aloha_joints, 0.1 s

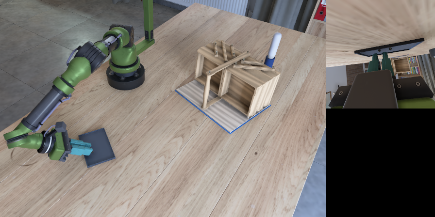R joints 62 69 -39 65 5 140 -37, 171 -400 790, 43 67 -61, -84 54 0, 12. Camera 708 -728 1533, -41 59 -69, 82 57 1
[1.081, 1.209, -0.684, 1.143, 0.084, 2.444, -0.646, 0.12]

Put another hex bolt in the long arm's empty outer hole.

[1.080, 1.216, -0.686, 1.141, 0.093, 2.439, -0.644, 0.12]
